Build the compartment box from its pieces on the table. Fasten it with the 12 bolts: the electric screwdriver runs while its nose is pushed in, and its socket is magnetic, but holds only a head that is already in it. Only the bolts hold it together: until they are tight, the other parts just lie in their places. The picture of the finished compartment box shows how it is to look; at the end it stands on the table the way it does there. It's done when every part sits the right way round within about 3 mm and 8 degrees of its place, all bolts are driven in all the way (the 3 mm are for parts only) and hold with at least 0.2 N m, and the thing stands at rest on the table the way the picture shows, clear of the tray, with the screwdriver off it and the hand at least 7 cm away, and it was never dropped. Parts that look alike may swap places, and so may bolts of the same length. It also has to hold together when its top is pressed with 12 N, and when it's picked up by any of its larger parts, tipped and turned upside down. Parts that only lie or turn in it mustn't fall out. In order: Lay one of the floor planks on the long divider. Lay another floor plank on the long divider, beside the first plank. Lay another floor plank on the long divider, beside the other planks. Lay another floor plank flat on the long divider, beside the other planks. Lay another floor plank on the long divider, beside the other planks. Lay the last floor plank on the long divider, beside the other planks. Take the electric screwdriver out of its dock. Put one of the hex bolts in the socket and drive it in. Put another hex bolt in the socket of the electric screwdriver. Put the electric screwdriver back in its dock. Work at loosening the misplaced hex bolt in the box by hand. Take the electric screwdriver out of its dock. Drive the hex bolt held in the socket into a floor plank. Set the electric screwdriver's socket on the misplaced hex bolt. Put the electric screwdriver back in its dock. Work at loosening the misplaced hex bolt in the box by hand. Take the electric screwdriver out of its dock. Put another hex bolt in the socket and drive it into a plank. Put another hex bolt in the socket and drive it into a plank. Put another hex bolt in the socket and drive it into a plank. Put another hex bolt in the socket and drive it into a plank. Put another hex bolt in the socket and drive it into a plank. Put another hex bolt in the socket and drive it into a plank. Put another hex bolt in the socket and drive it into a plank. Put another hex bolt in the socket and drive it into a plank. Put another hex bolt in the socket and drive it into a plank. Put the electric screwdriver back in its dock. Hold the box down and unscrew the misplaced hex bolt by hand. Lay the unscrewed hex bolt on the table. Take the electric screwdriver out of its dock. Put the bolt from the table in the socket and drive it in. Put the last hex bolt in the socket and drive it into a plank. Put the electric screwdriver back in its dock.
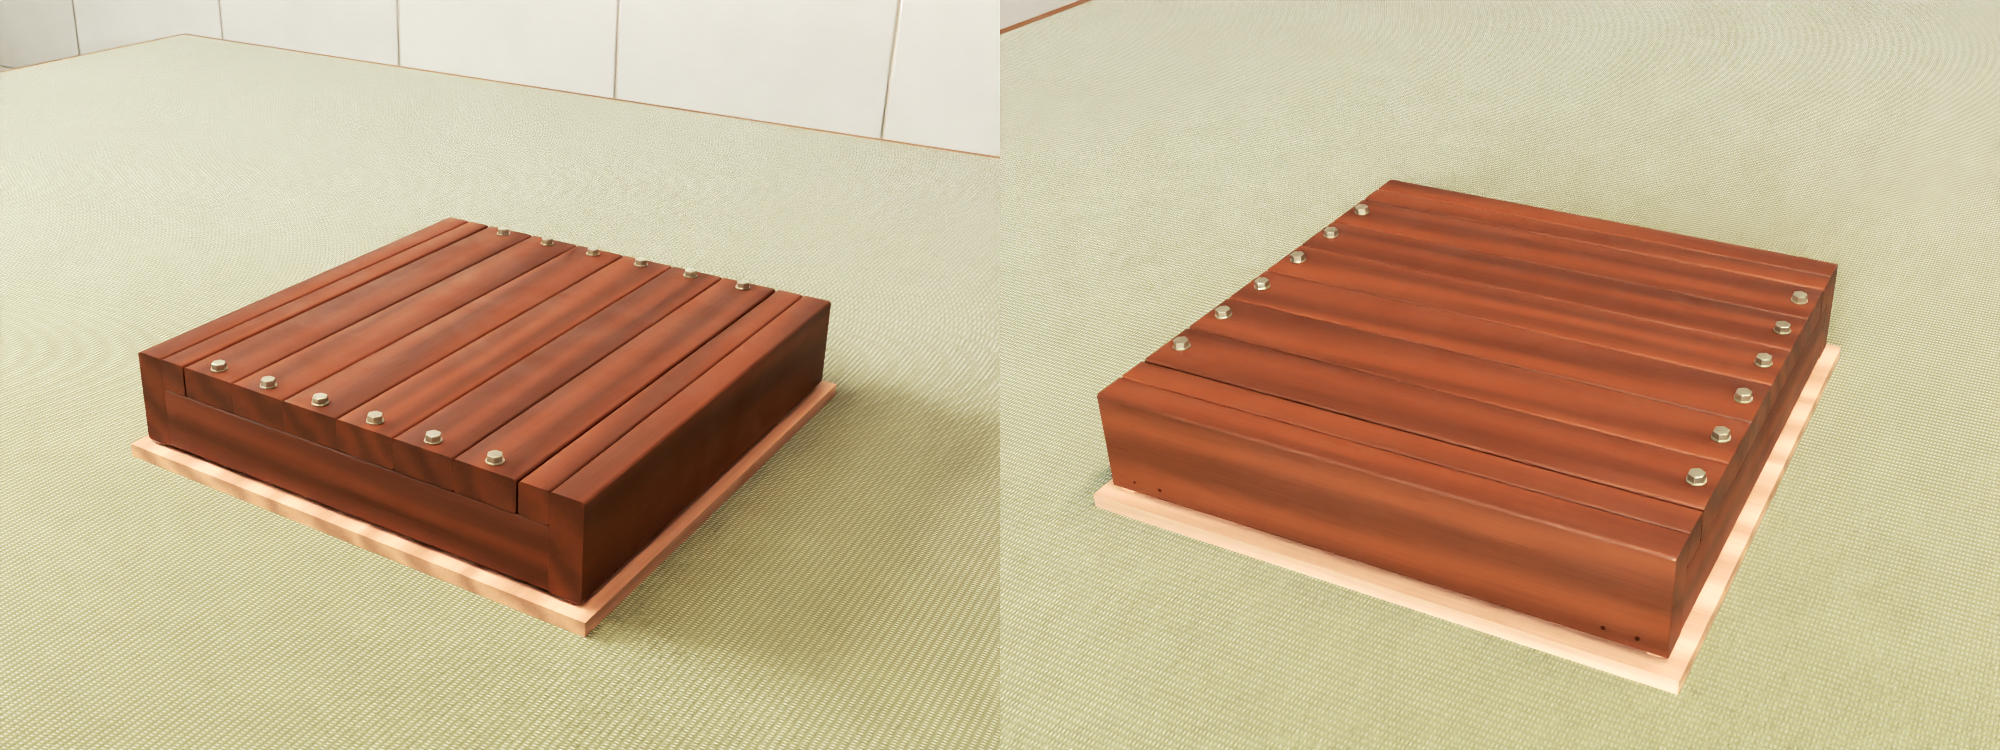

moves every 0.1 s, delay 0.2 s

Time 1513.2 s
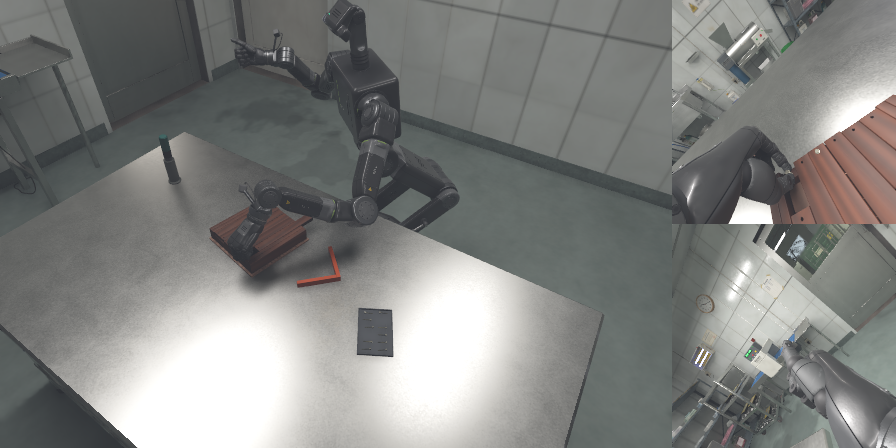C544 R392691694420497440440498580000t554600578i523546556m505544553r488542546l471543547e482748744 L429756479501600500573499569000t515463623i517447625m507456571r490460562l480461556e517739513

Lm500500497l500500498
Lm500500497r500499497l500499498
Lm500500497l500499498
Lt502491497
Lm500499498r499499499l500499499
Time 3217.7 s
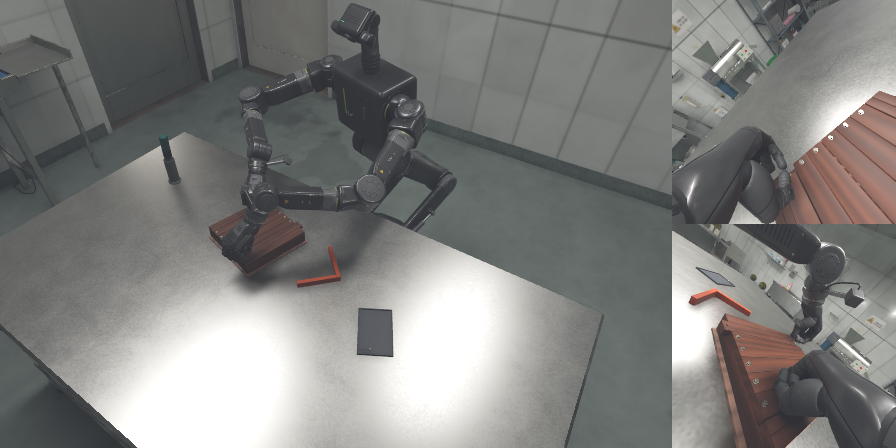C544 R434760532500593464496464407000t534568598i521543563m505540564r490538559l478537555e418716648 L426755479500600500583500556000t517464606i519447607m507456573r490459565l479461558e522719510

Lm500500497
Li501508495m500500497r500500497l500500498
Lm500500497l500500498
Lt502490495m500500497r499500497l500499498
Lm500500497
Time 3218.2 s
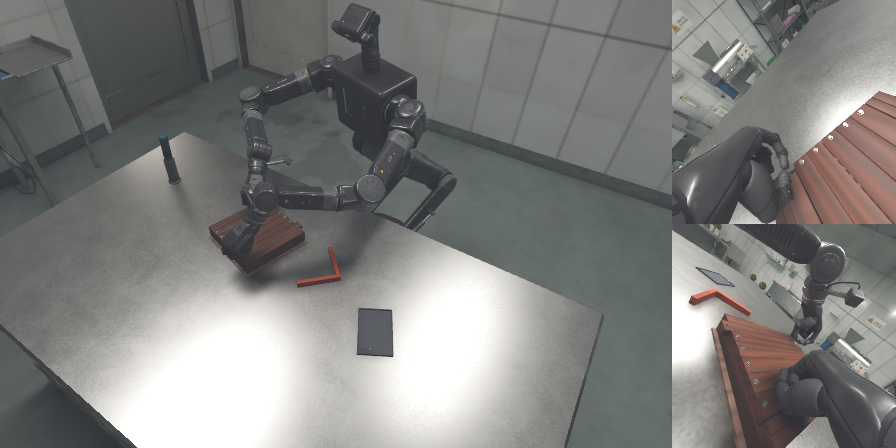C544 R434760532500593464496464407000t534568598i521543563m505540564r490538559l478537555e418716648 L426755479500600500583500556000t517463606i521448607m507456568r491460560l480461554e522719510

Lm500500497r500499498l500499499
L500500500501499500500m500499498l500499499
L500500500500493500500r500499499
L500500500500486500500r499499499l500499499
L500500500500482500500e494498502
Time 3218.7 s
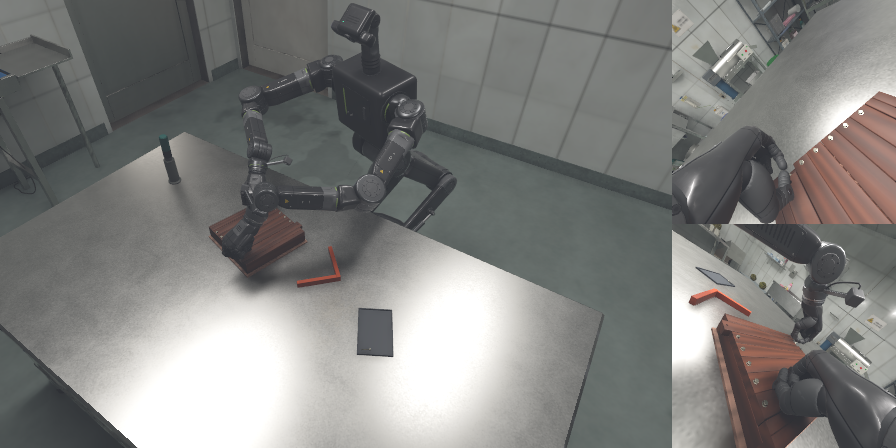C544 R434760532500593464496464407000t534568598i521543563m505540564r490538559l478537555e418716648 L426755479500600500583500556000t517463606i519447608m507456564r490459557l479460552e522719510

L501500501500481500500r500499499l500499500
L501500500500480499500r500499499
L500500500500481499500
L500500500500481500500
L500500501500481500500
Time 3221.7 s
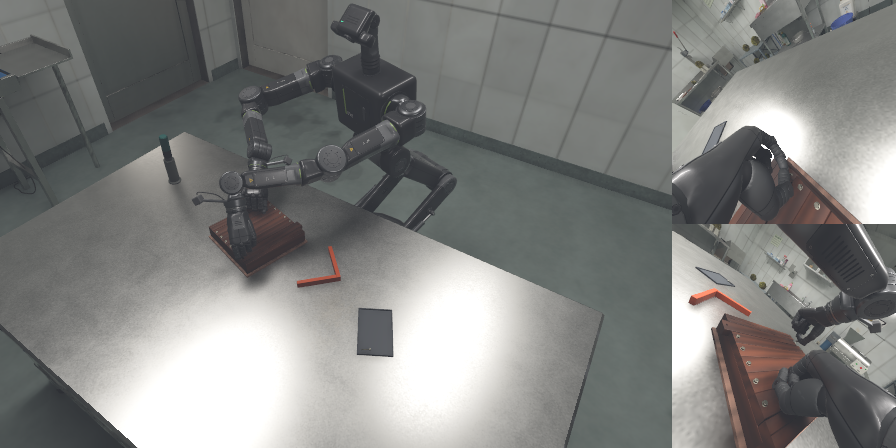C544 R433760532500593464495464407000t534568598i521543563m505540564r490538559l478537555e418716648 L427754480500600501473499596000t518460606i520450607m507455563r490457556l478458551e494707532

hold
hold
hold
L501499500500501500500t501495497i501504497
L500496500500504500500t501500499i500498499m500500502r500502503l500501501
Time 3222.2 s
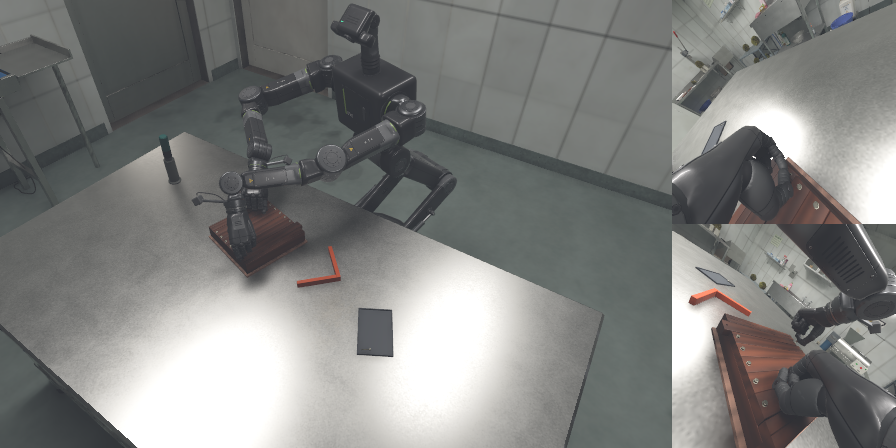C544 R433760532500593464496464407000t534568598i521543563m505540564r490538559l478537555e418716648 L427755480500600501473499596000t517460606i520450607m507455563r490457556l478458551e494707533

L500495499500510500500t500506500i498491500m500501509r500502507l501502505
L500495499500517500500t500509502i498488501m499500508r500502508l501502507
L501497499500524500500l501501506
L501498500500530500500t500504500m500500502r500501503l500501504
L501499500500534500500m500500502
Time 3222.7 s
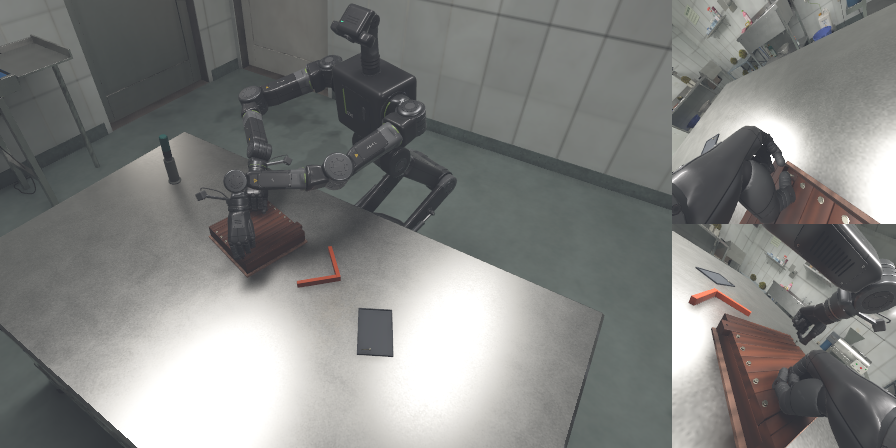C544 R433760532500593464495464407000t534568598i521543563m505540564r490538559l478537555e418716648 L427753480500600500491500600004t517467607i518440607m506456571r490459564l479461557e499711527

L500499500500535500500r500500501
L500499499501535500500m500500501
L499500499501535500500m500501501e525503483
L499500499500535501500
L500499499500535501500
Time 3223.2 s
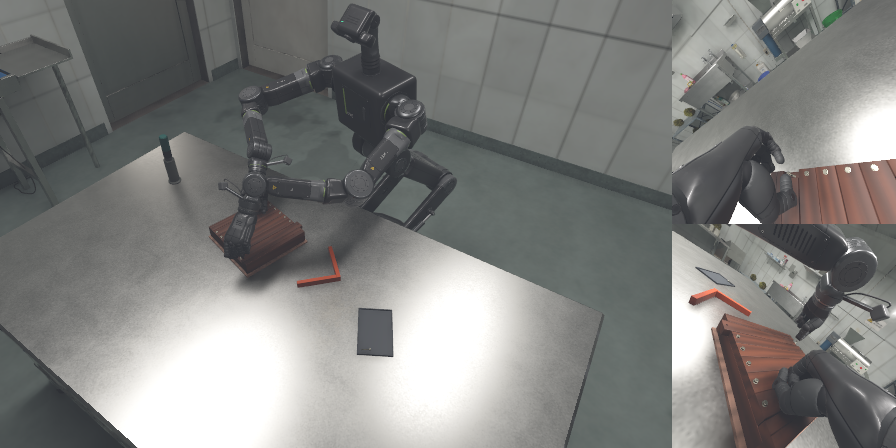C544 R433760532500593464495464407000t534568598i521543563m505540564r490538559l478537555e418716648 L427752479501600500549499587008t517469606i518437608m506456573r490460566l479461560e514718515

L500499499501536501500m500500501
Rt497488509 L500499500501536500500
L499500500500535500500
L499499500500535500500
L500499500500534501500
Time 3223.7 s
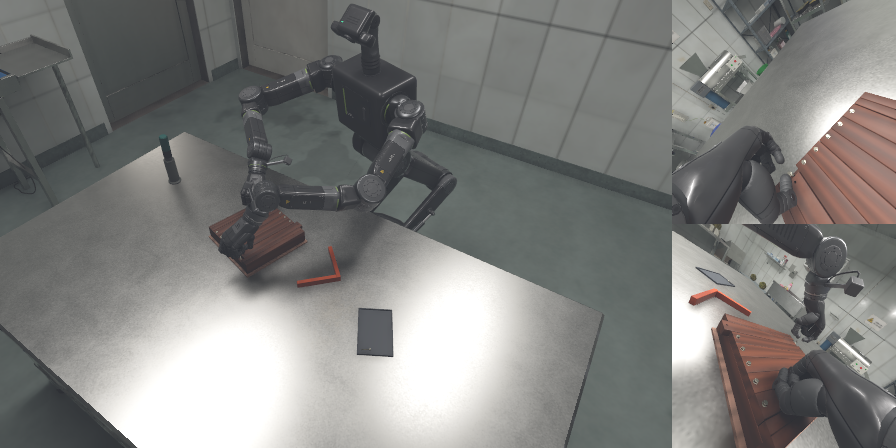C544 R434760532500593464496464407000t534568598i521543563m505540564r490538559l478537555e418716648 L426752479501600500591499541007t517469606i518437608m506456574r490460566l479461560e522718510

L500499500500532501500
L500500500500528500500
Rt498489509 L500499500500521500500
L500499500499513500500
L501499500
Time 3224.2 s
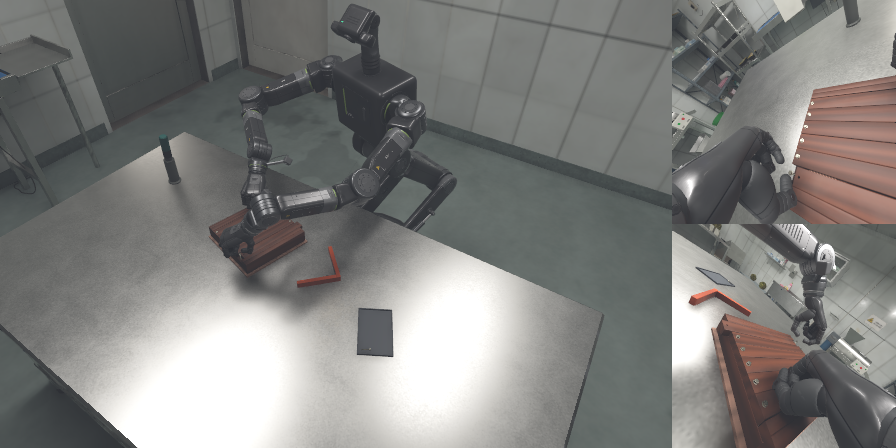C544 R434760532500593464496464407000t534568598i521543563m505540564r490538559l478537555e418716648 L425752479500600500600500491007t517469606i518437608m506456574r490460566l479461560e517714512

hold
L500500500500500500500
L500500500
Rt498489510
hold
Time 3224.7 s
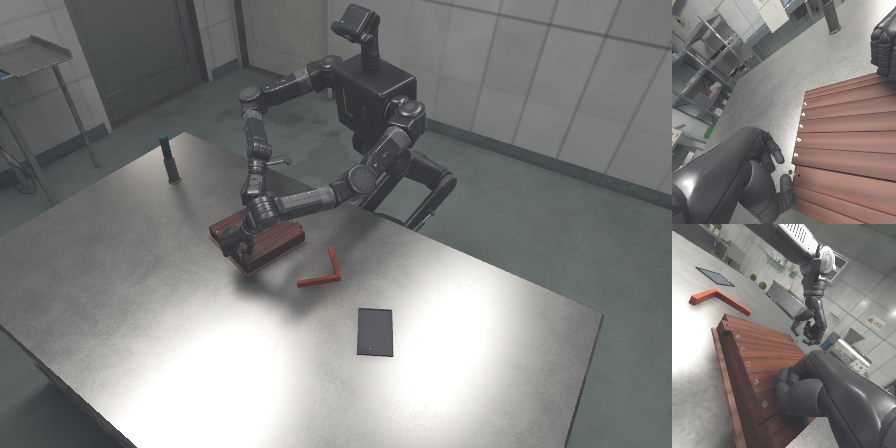C544 R434760532500593464496464407000t534568598i521543563m505540564r490538559l478537555e418716648 L425752479500600499598500479007t517469606i518437608m506456574r490460566l479461560e514711513

hold
Rt498489509
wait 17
Rt498490509
hold
hold
hold
hold
hold
hold
Rt499489509
hold
hold
L500500500500501500500t500497500i500503500
L500502500500505500500t500499500i500501500
Rt498489509 L499504501500509500500t501496499i501504499m500500498r500500498l500499498
L499505500500510500500t501494497i501505497m500500497r500500497l501500497
L500505501500509500500i501505498m500500497r500500497l501500497
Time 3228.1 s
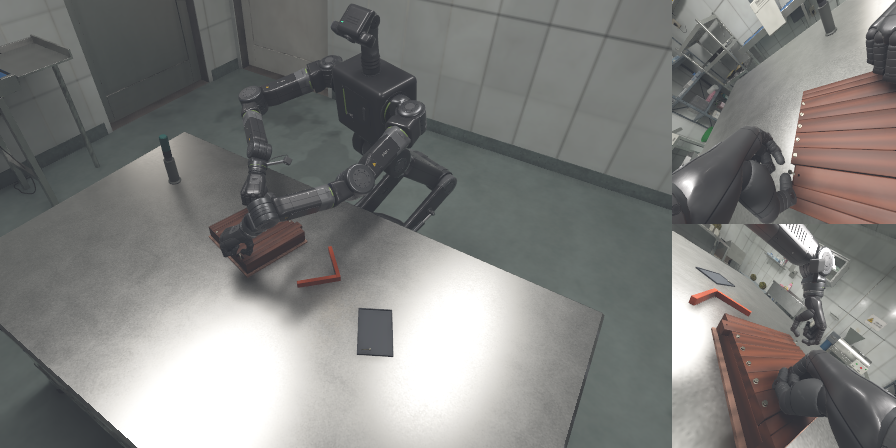C544 R433760532500593464496464407000t534568598i521543563m505540564r490538559l478537555e418716648 L425753479500600499597500475005t517467606i518438608m506456574r490460566l479461560e513711514

L500504501t500496499i500504499m500500497r500500497l501499497
L500503500m500500497r500500497l501500497
L500502500t500498500i500502499m500500497r500500497l500500498
Lt499504502i499497502m500500502r500500505l500500504
Ll499499504
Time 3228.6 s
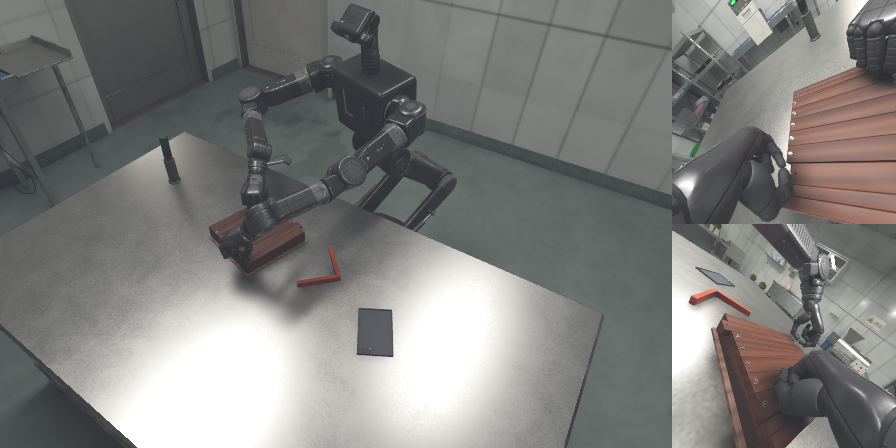C544 R433760532500593464496464407000t534568598i521543563m505540564r490538559l478537555e418716648 L425755479500600499594500465000t518461604i519445606m506456569r490460561l480461555e507706518

Lt499505503r500499504l500500503
Lm500500502r500500501l500500502
L500501500m500500502
Lt500503502m500500502
Lt500503502m500500502
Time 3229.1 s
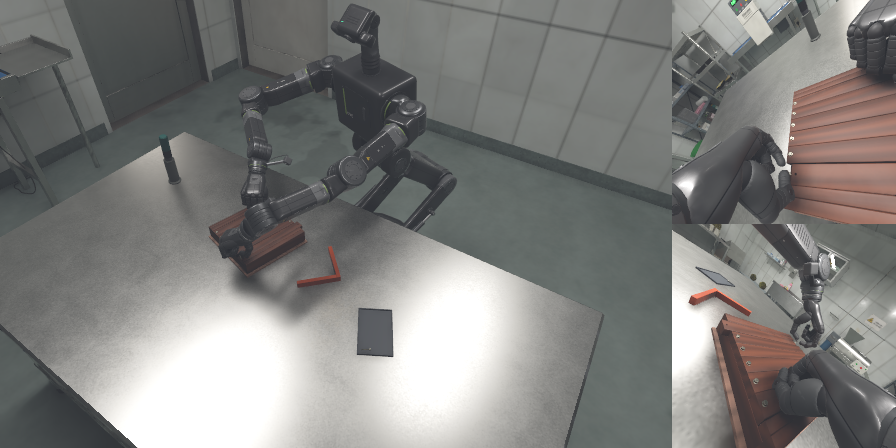C544 R433760532500593464496464407000t534568598i521543563m505540564r490538559l478537555e418716648 L425755480500600499594500465000t517464605i518441608m506457572r490460566l479461559e507706518

Lt500503503
hold
L501503499
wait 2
Lt501500500
Lt500498498
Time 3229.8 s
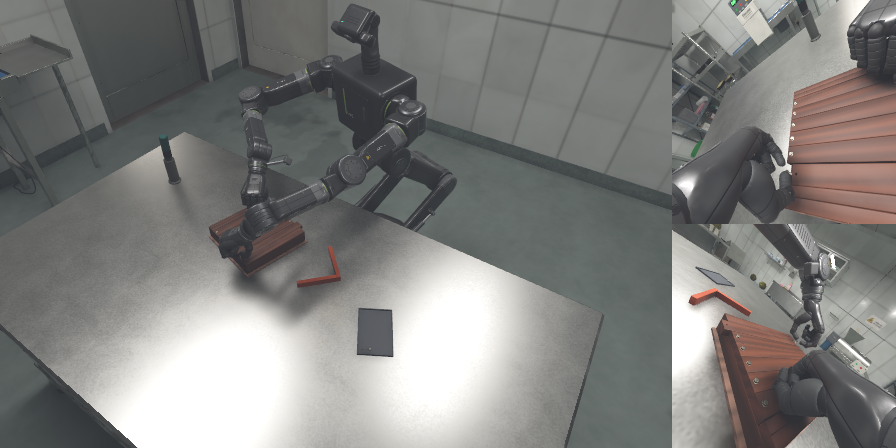C544 R433760532500593464495464407000t534568598i521543563m505540564r490538559l478537555e418716648 L425755479500600499594500466002t517466607i518441608m507457574r490460566l479460560e506705518

hold
hold
hold
hold
hold
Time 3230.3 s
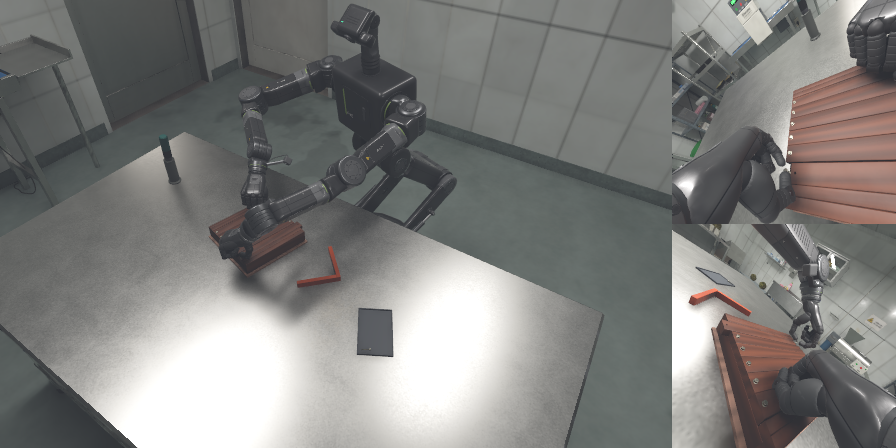C544 R433760532500593464496464407000t534568598i521543563m505540564r490538559l478537555e418716648 L425756479500600499594500466001t517465606i518441608m507457574r490460566l479460560e506706518

L500499501
hold
L500499501
Rt497488509
hold
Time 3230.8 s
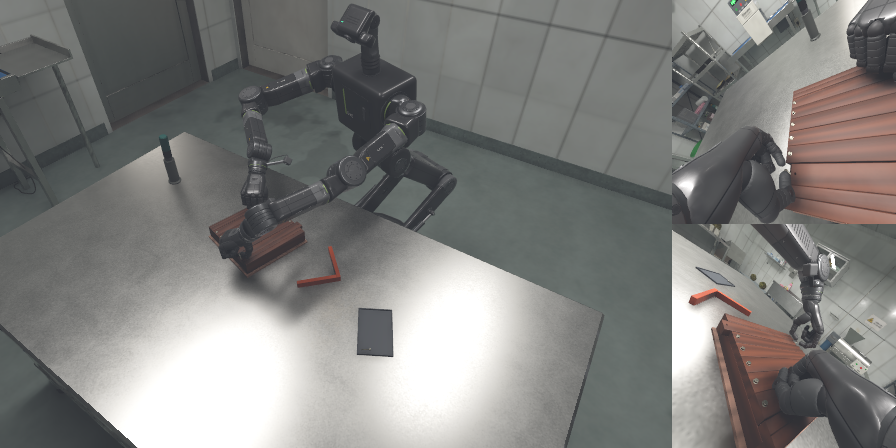C544 R433760532500593464496464407000t534568598i521543563m505540564r490538559l478537555e418716648 L425756480500600499594500465001t517465606i518441608m507457574r490460566l479460560e507706518

hold
hold
hold
hold
Lt500496500i500505500
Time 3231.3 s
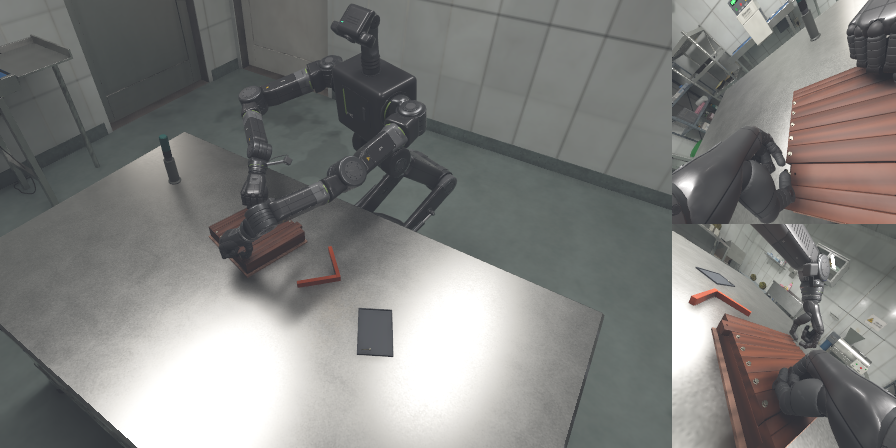C544 R434760532500593464496464407000t534568598i521543563m505540564r490538559l478537555e418716648 L425756480500600499594500466001t517465606i518441608m507457574r490460566l479460560e507706518

Rt498489510
Lt500502500i500505500
Lt500502500i500501500
Lt501499498i501502498m500500499l500500499
Rt498489509 Lt501495498i501504498m500500497r500500497l500500498
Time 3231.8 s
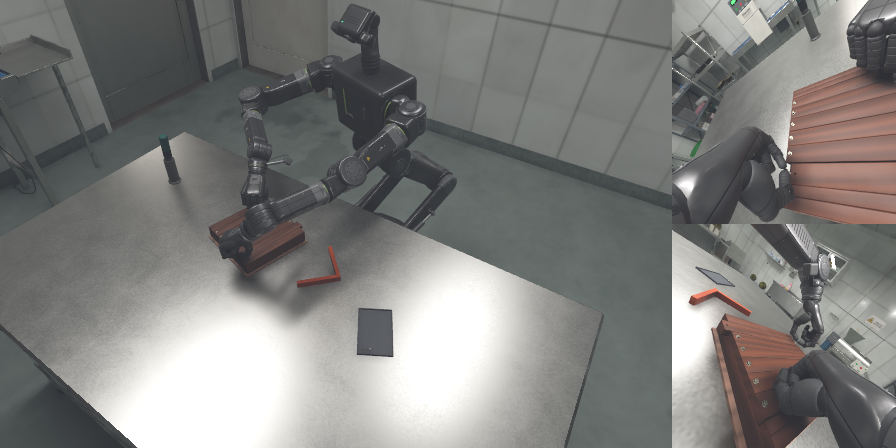C544 R434760532500593464496464407000t534568598i521543563m505540564r490538559l478537555e418716648 L425756480500600499594500466000t517463607i519446608m507457574r490460566l479460560e507706518

Lt501494498i501504498l500500497
Lt500494497i500504498m500500497r500500497
Lt501493497i501505497m500500497r500500497l500500498
Li501506497m500500497r500500497l500500498
Lt500492496i501507496m500500497r500500497l501499498
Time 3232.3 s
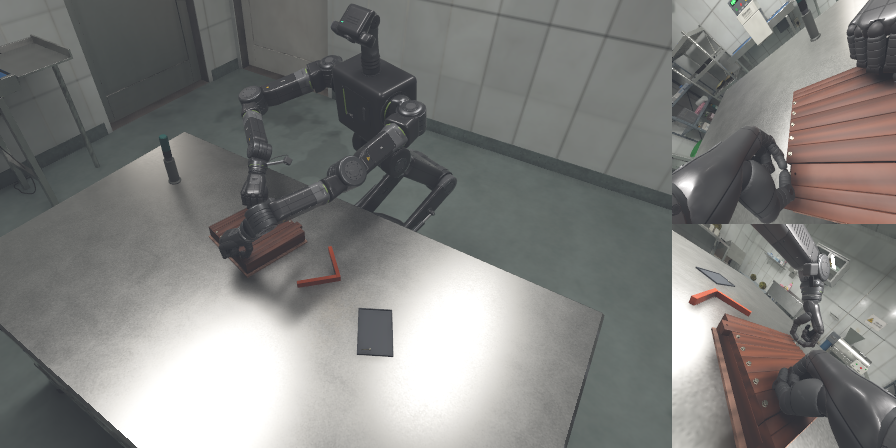C544 R434760532500593464496464407000t534568598i521543563m505540564r490538559l478537555e418716648 L425755480500600499594500466000t518464606i519447607m507457571r490460563l479460557e507706518

Lt500491496m500500497r500499498l501499498
Lt501490495i502508495m500500497r500499498l500499498
Li502508495m500500497r500499498l500500498
Lm500499498l500500498
Lm500499498r499499498l500499498
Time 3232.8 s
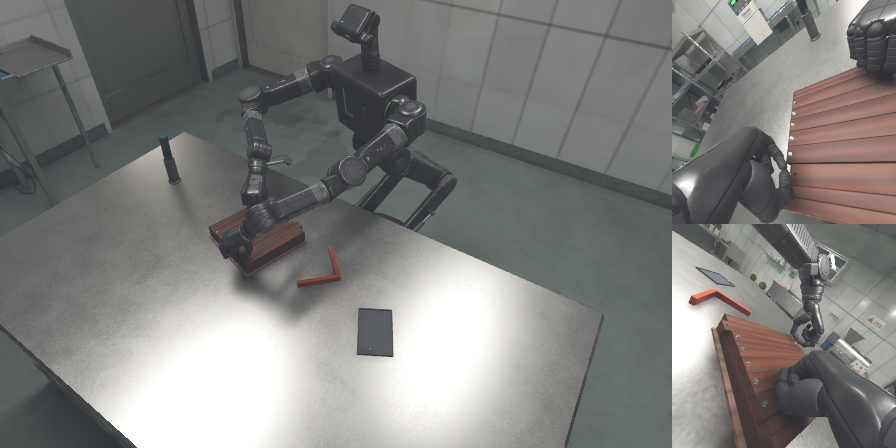C544 R434760532500593464496464407000t534568598i521543563m505540564r490538559l478537555e418716648 L425755480500600499594500466000t518463606i519447607m507457566r490459559l479459554e507706518

L500500500500494499500
L500500500500487499500m500499499r499499499
L500500500500483500500t503490495r500499499
L500500500500481501500i497507495
L500500500500481500500e519511490
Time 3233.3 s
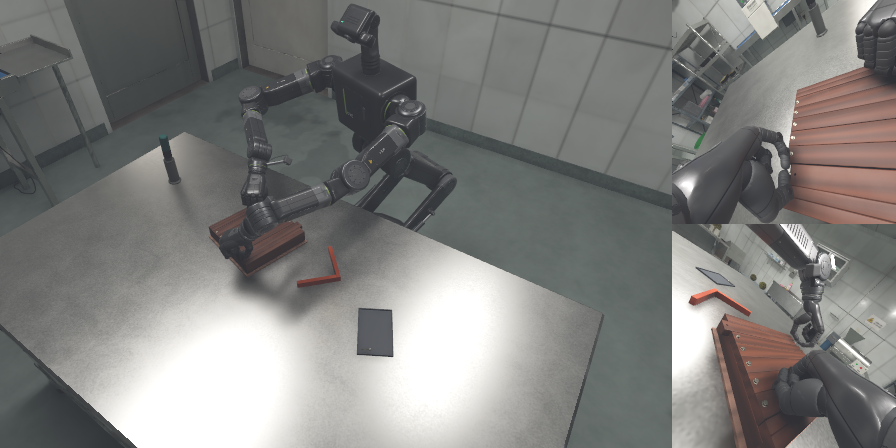C544 R434760532500593464496464407000t534568598i521543563m505540564r490538559l478537555e418716648 L425755480501600499596499471000t517463606i524449607m507456563r490458556l478458551e511710515

L499500500500481500500
L499500500500481500500i498508495r500499500
L499500500500481501500
L500500499500480501500i499508495
L501500497500480500500t501488494
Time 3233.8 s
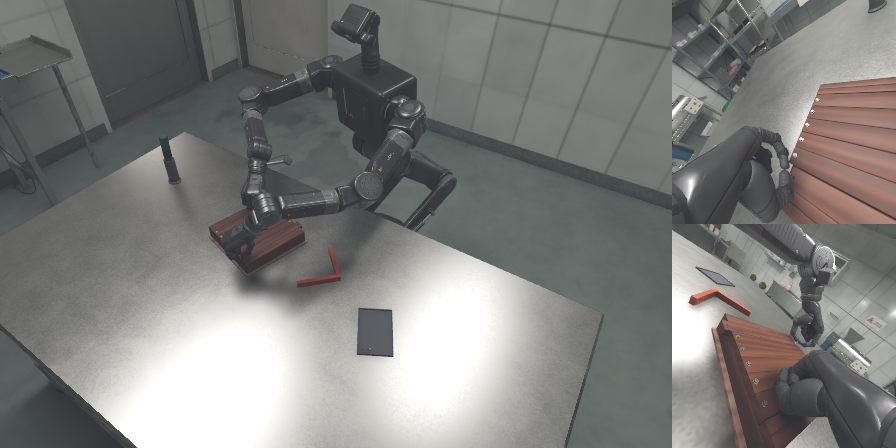C544 R434760532500593464496464407000t534568598i521543563m505540564r490538559l478537555e418716648 L425755480501600500600499507000t517463607i522448607m507455563r490457556l478458551e520717511

L499500498500481500500i501506497
L499500498500481500500
L500500498500480500500t500489494
L500500498500480499500t501488494i502507496
L500501498500480499500
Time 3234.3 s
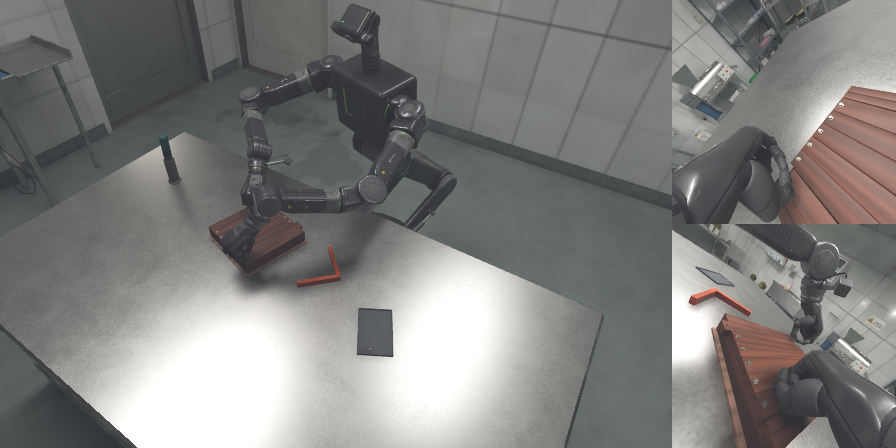C544 R434760532500593464495464407000t534568598i521543563m505540564r490538559l478537555e418716648 L426755480500600500592501540000t518462607i520451606m507455563r490457556l478458551e523719510

L500501498500481499500
L500501499500481499500
L499500499500481499500e490496505
L499500499500480500500
L499501498500480500500
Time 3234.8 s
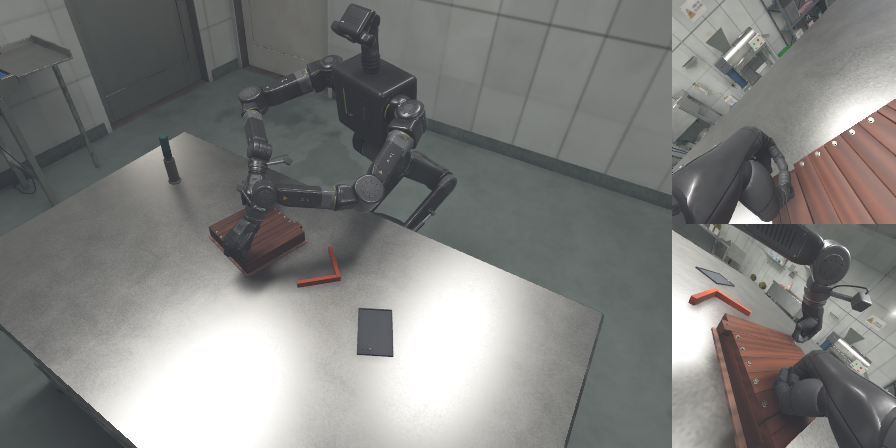C544 R434760532500593464495464407000t534568598i521543563m505540564r490538559l478537555e418716648 L426755479500600500575500566000t518462607i520451607m507455563r490457556l478458551e521719511

Rt499489509 L499501498500481499500
L500501498500481499500
L501500498500480499500
L502500499500480499500t501490495
L500500500500507500500i502507495
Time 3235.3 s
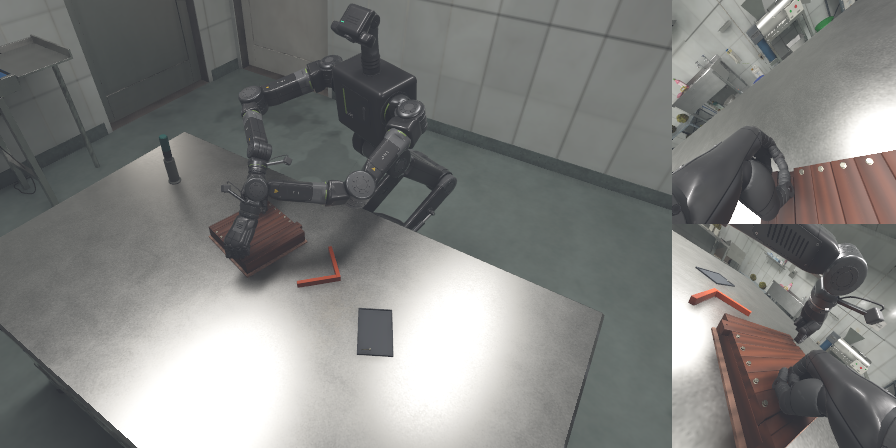C544 R433760532500593464495464407000t534568598i521543563m505540564r490538559l478537555e418716648 L426755479499600500545500589000t518461606i519451607m507455563r490457556l478458551e515718515

Rt498489509 Lt501489494
hold
hold
L501500500500500500500
hold
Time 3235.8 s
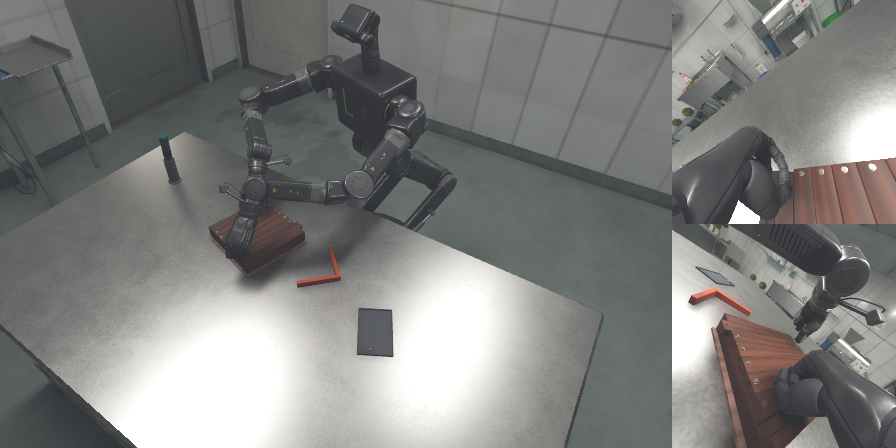C544 R433760532500593464495464407000t534568598i521543563m505540564r490538559l478537555e418716648 L426755479499600500544500590000t518460606i519450607m507455563r490457556l478458551e514718515

hold
hold
Rt498488509
L500499499
L500497499500501500500t500493496i501504497m500501501r500501501l500500501
L500495499500503500500t500501498i500496499m500502504r500502503
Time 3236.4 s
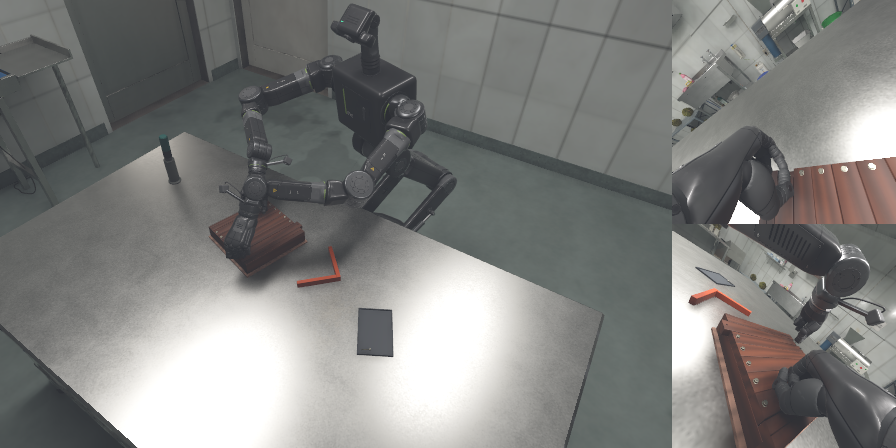C544 R433760532500593464495464407000t534568598i521543563m505540564r490538559l478537555e418716648 L426755480499600500544500590000t518460606i519450607m507455563r490457556l478458551e514719515

L501494499500508500500t500507501i499489500m500503508r500503506l501502504
L500494500500514501500t500509501i498488501m499500509r500502508l501502507
L500495501500521500500t500507501m499500506
L500497500500527500500m500500502r500499503l500501504
Rt498488510 L500498500500531500500m500500502r500500502
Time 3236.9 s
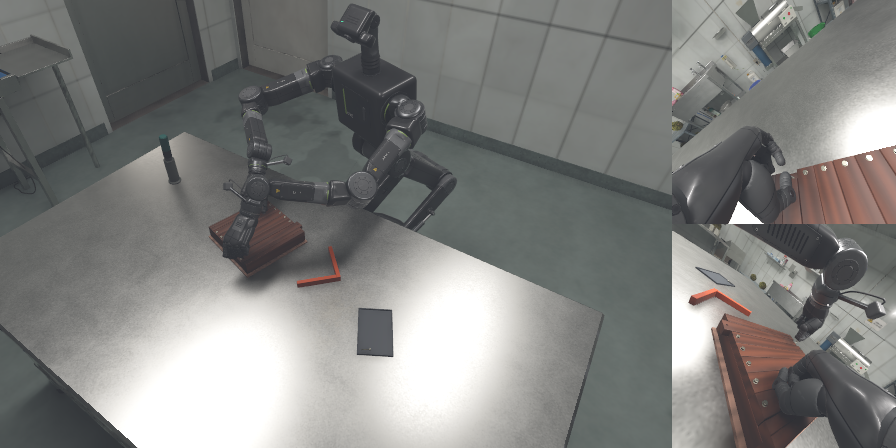C544 R433760532500593464496464407000t534568598i521543563m505540564r490538559l478537555e418716648 L426753479499600500557500582004t518467607i518439607m506457572r490460564l479460557e516718514

L501499499500532500500m500499501r500500501e513497491
L500499500500532500500
L500499500500532500500
L500499500500532501500i500501500
L500499499500532501500
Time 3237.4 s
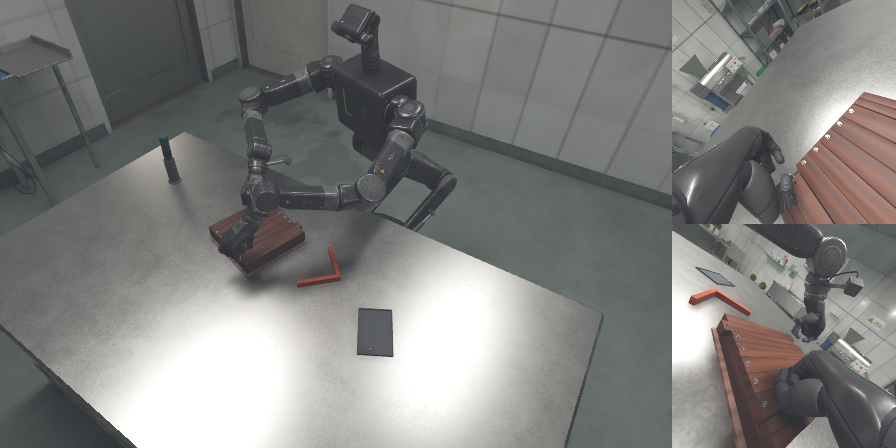C544 R433760532500593464495464407000t534568598i521543563m505540564r490538559l478537555e418716648 L425753479500600500592500540007t518469607i518437608m506456574r490460566l479461560e522717510

L500499500500530500500
L500499501500526500500
L500499501500521500500
L500500500500515500500
L500499500499508500500
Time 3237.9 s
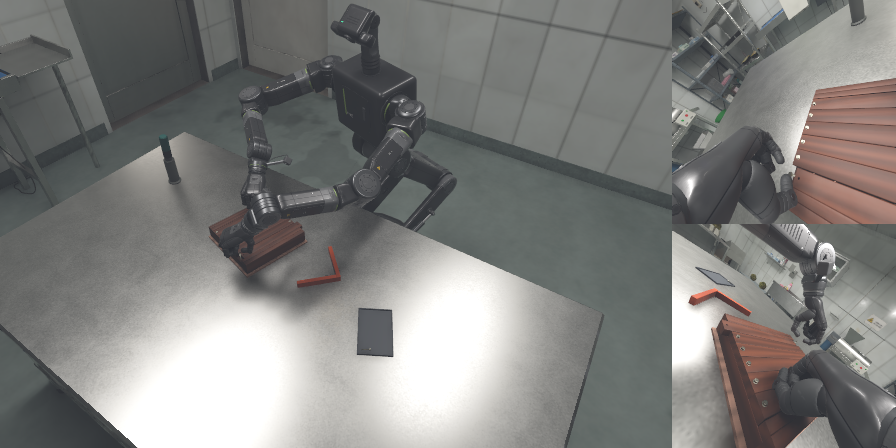C544 R433760532500593464496464407000t534568598i521543563m505540564r490538559l478537555e418716648 L425752479500600500599500490007t518469607i518437608m506456574r490460566l479461560e518714511

hold
Rt497489510
hold
hold
hold
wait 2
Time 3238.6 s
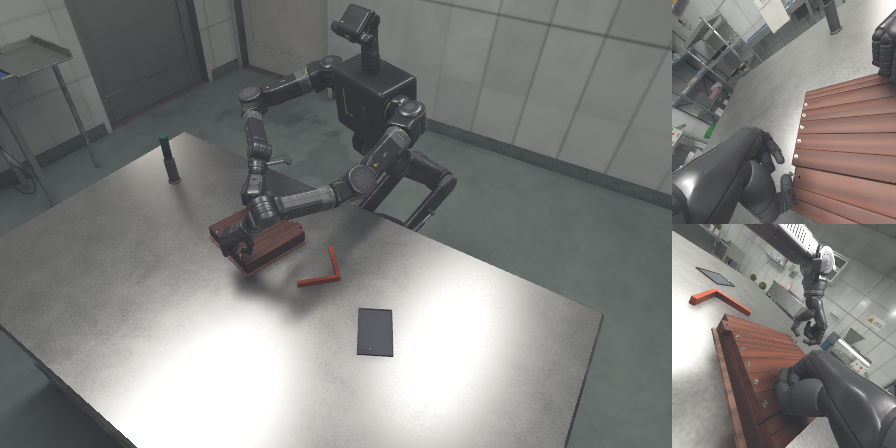C544 R434760532500593464496464407000t534568598i521543563m505540564r490538559l478537555e418716648 L425752479500600499598500480007t518469607i518437608m506456574r490460566l479461560e514711513

hold
hold
Rt498489509
hold
hold
hold
hold
hold
hold
hold
hold
hold
hold
Rt498488509
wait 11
L500500500500498500500t500496500i501504500
L500500500501492500500t500497499i501503499
L501501500500486500500t500494497i501505497m500500497r500500497l500499498
L502502500500483500500t501492496i501507496l501500497
L501501500500482500500t501493497i501507497m500500497r500500497l501500497
L500501500500480500500t501495498m500500497r500500497l501500498
